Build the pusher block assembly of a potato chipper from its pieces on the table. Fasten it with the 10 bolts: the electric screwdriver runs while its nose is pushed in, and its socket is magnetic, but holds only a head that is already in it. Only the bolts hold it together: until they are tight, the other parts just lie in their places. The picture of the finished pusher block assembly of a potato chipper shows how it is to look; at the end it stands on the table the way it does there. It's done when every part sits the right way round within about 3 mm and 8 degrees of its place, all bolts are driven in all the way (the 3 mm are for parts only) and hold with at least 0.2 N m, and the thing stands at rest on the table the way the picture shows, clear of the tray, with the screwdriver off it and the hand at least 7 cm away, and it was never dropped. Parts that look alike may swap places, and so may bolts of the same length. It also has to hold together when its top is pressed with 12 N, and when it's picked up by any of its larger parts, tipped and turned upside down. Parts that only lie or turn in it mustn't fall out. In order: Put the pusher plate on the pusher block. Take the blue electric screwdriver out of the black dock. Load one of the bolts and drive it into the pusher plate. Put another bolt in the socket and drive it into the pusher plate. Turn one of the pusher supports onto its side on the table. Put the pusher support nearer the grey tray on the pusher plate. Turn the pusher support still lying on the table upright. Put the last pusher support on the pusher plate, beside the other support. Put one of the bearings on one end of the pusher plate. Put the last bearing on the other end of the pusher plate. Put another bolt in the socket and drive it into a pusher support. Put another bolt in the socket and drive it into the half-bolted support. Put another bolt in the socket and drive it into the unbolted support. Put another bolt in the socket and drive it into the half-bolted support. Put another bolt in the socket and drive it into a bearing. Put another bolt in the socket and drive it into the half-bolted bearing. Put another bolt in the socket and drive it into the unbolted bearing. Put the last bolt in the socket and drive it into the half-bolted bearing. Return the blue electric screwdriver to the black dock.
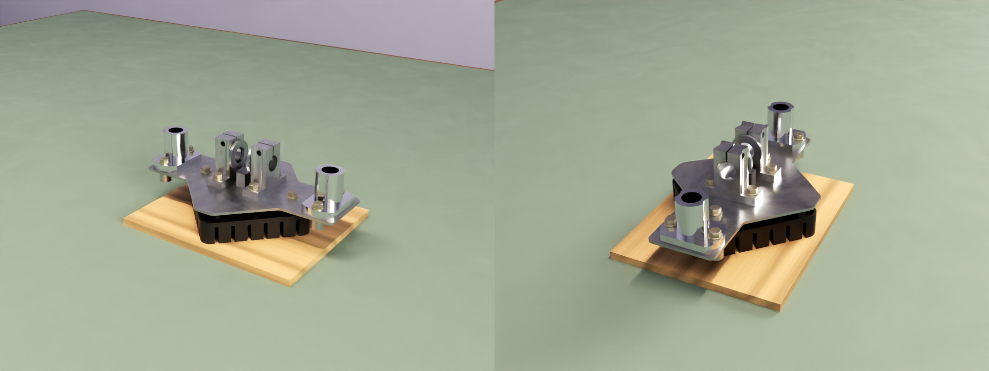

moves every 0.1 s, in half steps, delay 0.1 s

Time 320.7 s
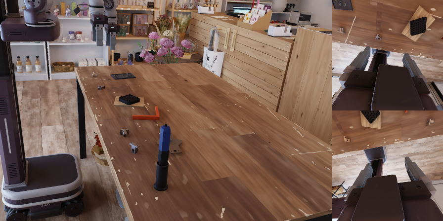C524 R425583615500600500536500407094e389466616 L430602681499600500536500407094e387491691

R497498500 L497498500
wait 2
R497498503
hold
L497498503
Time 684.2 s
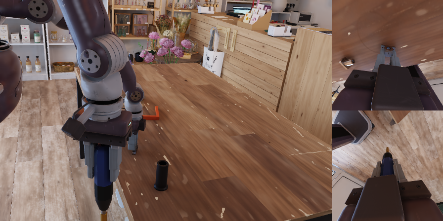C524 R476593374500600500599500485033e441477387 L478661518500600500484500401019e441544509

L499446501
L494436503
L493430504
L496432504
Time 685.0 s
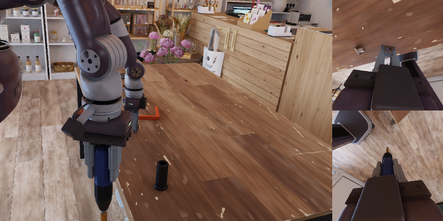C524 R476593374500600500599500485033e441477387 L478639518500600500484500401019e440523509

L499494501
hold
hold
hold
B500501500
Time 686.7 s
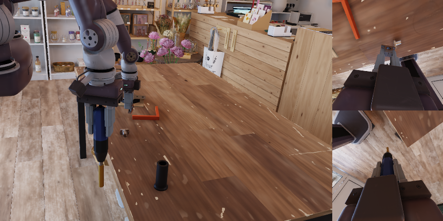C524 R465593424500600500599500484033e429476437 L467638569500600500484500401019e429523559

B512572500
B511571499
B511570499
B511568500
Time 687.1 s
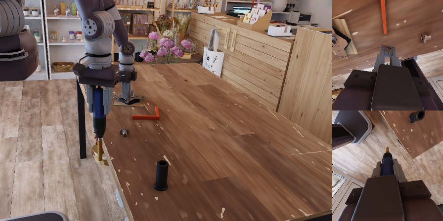C524 R458593454500600500599500484033e423477467 L461638598500600500484500401019e422523589

B511565500
B510559500
B509554500
B507547500
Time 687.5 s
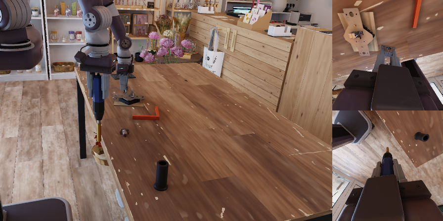C524 R453593480500600500599500484033e418477493 L456638625500600500484500401019e417523614

B506542499
B505533499
B504526500
B503518500
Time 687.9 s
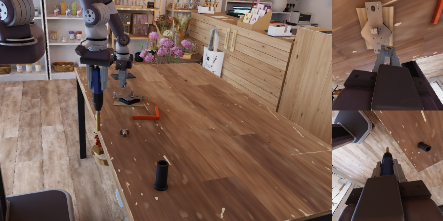C524 R449593495500600500599500484033e414476507 L452638639500600500483500401019e414523629

B502509500
hold
hold
hold
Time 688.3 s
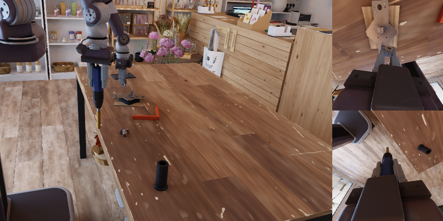C524 R449593497500600500599500484033e414476510 L452638641500600500484500401019e414523632

hold
hold
hold
hold
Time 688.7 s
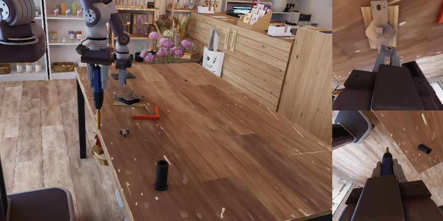C524 R449593497500600500599500484033e414476510 L452638641500600500483500401019e414523632

hold
hold
hold
hold
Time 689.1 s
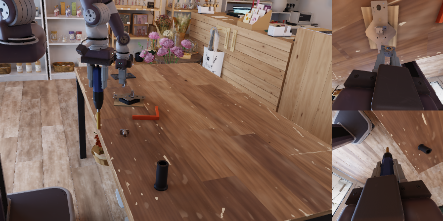C524 R449593496500600500599500484033e414477510 L452638641500600500483500401019e414523631

hold
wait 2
L499502507500494500500
L501510513500486500500
L504522521500478500500
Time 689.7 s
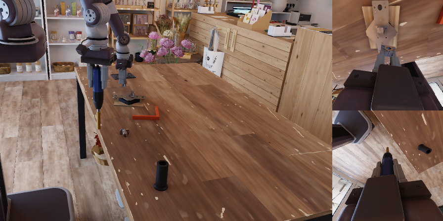C524 R449593496500600500599500484033e414477510 L452639642500600500488500401019e414524632

L507534527500474500500
L507540524499478499500
L504540513499486499500
L500532506
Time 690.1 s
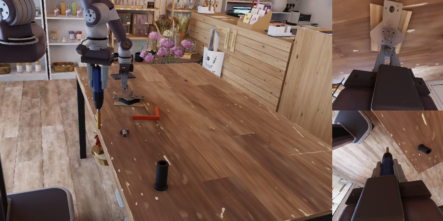C524 R449593497500600500599500484033e414476510 L454648646499600499503499400019e415534635

L497520503
L496508501
L496502501500498500500
hold
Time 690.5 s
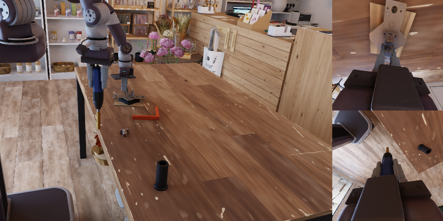C524 R449593496500600500599500484033e414476510 L454651646499600499505499400019e415537635

hold
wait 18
L499502501
L500506503500502497500
L500510506
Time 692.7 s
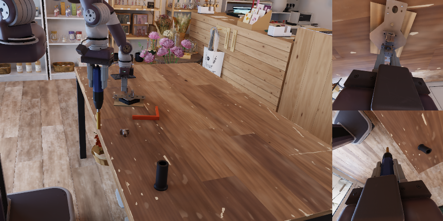C524 R449593496500600500599500484033e414477510 L454651647499600499505499400019e415537636

L499512504500500497500
L500512503500500497500
L499510501
L497506500
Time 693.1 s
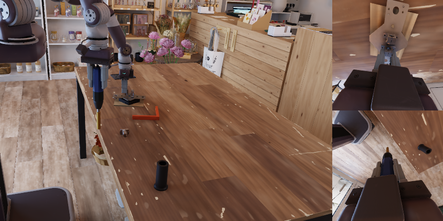C524 R449593496500600500599500484033e414476510 L455654647501600499504499400019e415540636

L497506500
hold
hold
hold
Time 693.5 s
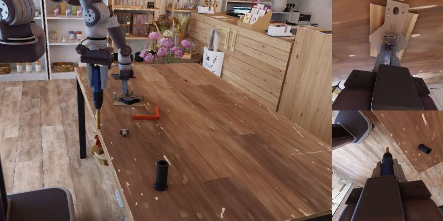C524 R449593496500600500599500484033e414477510 L455654647501600499504499400019e415540636

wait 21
L496506499
L494506497
hold
hold
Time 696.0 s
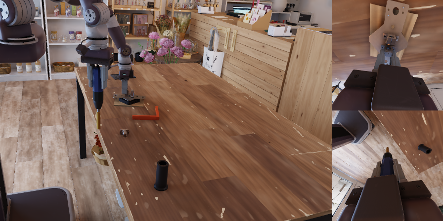C524 R449593497500600500599500484033e414477510 L455654647502600500504500400019e415540636

L494506497
L496502499
L496502499497500500500
hold
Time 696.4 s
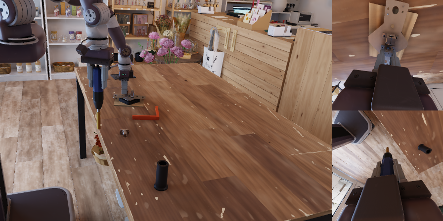C524 R449593496500600500599500484033e414477510 L454655647501600499504499400019e415540636

hold
hold
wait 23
L497502497499500501514
L497502497499500501510
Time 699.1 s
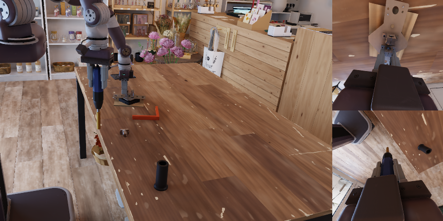C524 R449593496500600500599500484033e414477510 L454655647501600499504499400025e415540636

hold
L497498500
hold
hold
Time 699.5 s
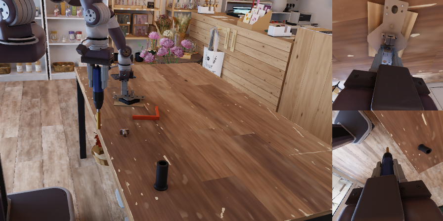C524 R449593496500600500599500484033e414476510 L454655646501600499504499400029e415541636

L499498501
L499496501
L499494501
L497488500
L496478501
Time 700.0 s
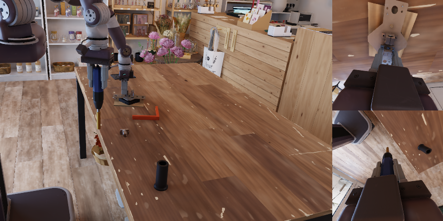C524 R449593496500600500599500484033e414476510 L454654646501600499504499400029e415540636

L497462503
L499446504
L497434503
L496438501
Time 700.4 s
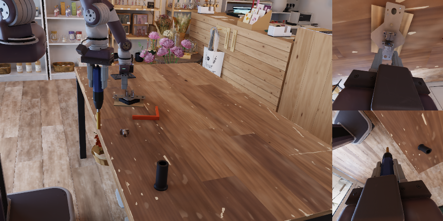C524 R449593496500600500599500484033e414477510 L454644647501600499504499400029e414530636

L496450501
L496468501
L497484500
hold
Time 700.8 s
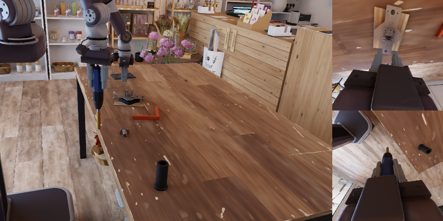C524 R449593496500600500599500484033e414477510 L454636647501600499504499400029e413523635

hold
hold
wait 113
B504502500
B512508500
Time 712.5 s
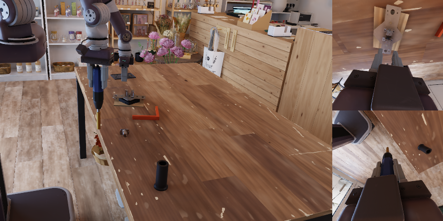C524 R449593496500600500599500484033e415477510 L454636647501600499504499400029e413523636

B523515500
B534522500
B543528500
B548531500
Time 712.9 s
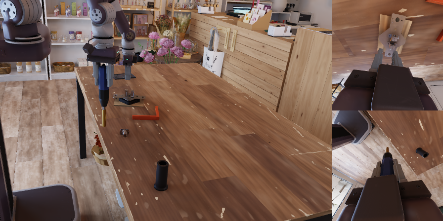C524 R456593507500600501599500484033e424476523 L461636657501600499504499400029e423523649

B552534500
B554535499
B554534499
B549531500
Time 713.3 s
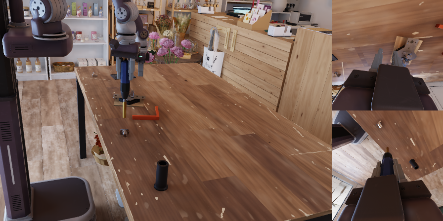C524 R473593528500600500599500484033e439477544 L478636679501600499504499400029e439523670

B543528500
B534522500
B524516500
B513509500
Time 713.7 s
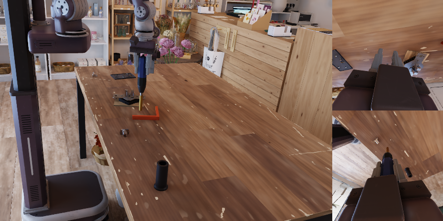C524 R485593546500600500599500484033e450476559 L490637696501600498504498400029e449523684

hold
hold
hold
hold
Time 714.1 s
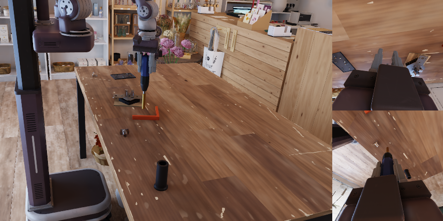C524 R485593546500600500599500484033e451476560 L491636697501600499504499400029e450523686

hold
hold
hold
hold
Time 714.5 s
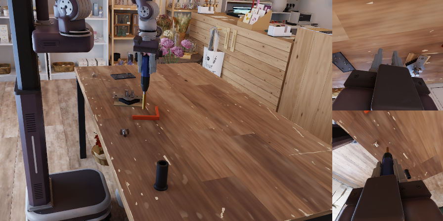C524 R486593547500600500599500484033e451477560 L491637697501600498504498400029e450523686

hold
hold
hold
hold
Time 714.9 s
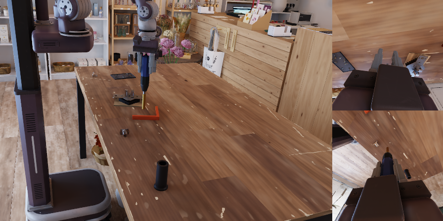C524 R486593547500600500599500484033e451477560 L491636697501600499504499400029e450523686

hold
hold
hold
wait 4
L494498503500496500517
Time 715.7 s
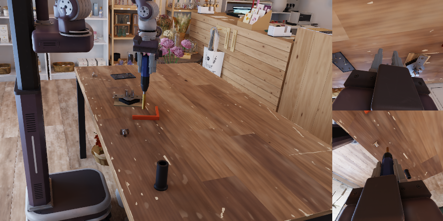C524 R486593547500600500599500484033e451477560 L491636697501600499504499400029e450523686

L490498504500486500500
L483498511500470500500
L473498518499450501500
L463498523499436501500
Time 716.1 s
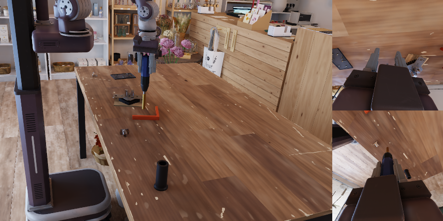C524 R486593547500600500599500484033e451477560 L489636698501600499520499402046e449522687

L459498524500428503500
L458498523500426503500
L459498521500426503500
L460500523500424503500
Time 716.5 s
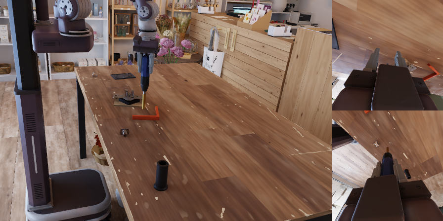C524 R486593547500600500599500484033e451477560 L481636703500600499567499426046e446519691

L462500524500426503500
L460498525500426503500
L459498524500426503500
L462496524500426503500
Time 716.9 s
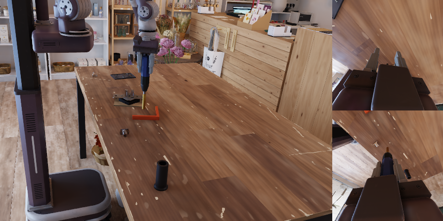C524 R486593547500600500599500484033e451477560 L473636708498600498596501472046e443517696

L459498524500426503500
L460500523501426504500
L460498523501426504500
L462498524503426503500
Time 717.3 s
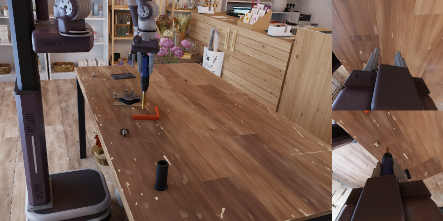C524 R486593547500600500599500484033e451477560 L465636713497600497596504526046e440516700

L460498523503426503500
L460498523501426504500
L460500523501426504500
L460502523501428504500
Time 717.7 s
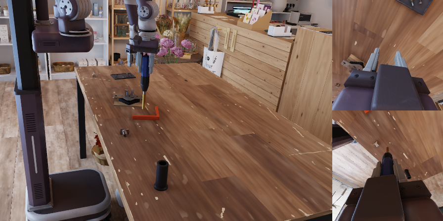C524 R486593547500600500599500484033e451477560 L457636718496600496568506573046e436515705

L463500523501430504500
L466498520503436503500
L475498514503454503500
L484498510507472496500
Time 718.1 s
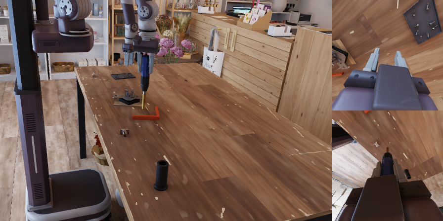C524 R486593547500600500599500484033e451477560 L450636722495600496525506597046e432514709

L499500510518488479500
L507500510528498463500
L508498509534500458500
L503496508531496463500
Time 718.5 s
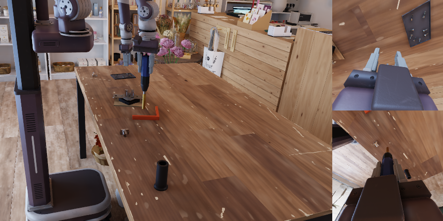C524 R486593547500600500599500484033e451477560 L450637724513599511516488598046e429512707

L493498513521486479500
L483502517511472492500
L472506523508452494500
L460506528511436494500
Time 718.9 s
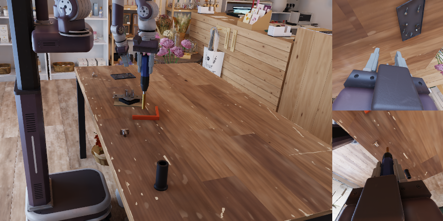C524 R486593547500600500599500484033e451477560 L448637727523594527498473596046e429514707

L453508530518428496500
L450508530523428497500
L449508531527428499500
L449508531530430499500
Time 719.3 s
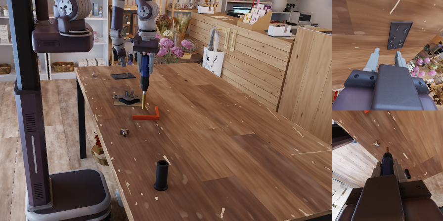C524 R486593547500600500599500484033e451477560 L439639734507588547451462578046e433520704

L449508531534432497500
L450508530535432496500
L449508525537434494500
L449506523538434493500
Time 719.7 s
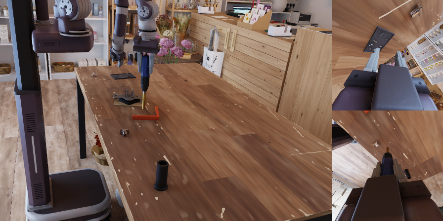C524 R486593547500600500599500484033e451477560 L428641740480575564420450534046e438530702

L453506521538434493500
L458508520537432492500
L458508517534432489500
L459506515533434487500
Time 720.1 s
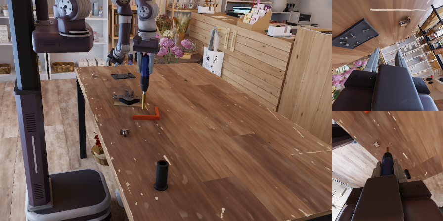C524 R486593547500600500599500484033e451477560 L419642745452559565414453479046e439541703

L462506513531434486500
L463508511530432485500
L466510508527430485500
L467510507524432484500
